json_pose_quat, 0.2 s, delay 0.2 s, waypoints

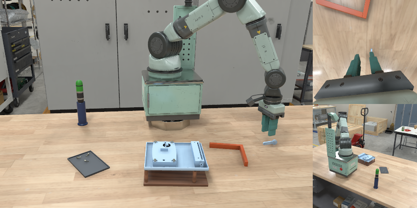R 289 350 80, -1 6 -100, -98 -19 0, 29. Camera 1257 -218 573, -93 11 -35, 11 99 1
{"arm": {"position": [0.289, 0.350, 0.080], "rotation": [0.017, -0.772, 0.636, 0.023], "gripper": 0.029}}

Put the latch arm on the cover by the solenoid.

{"arm": {"position": [0.272, 0.385, 0.062], "rotation": [0.006, -0.730, 0.683, 0.007], "gripper": 0.032}}
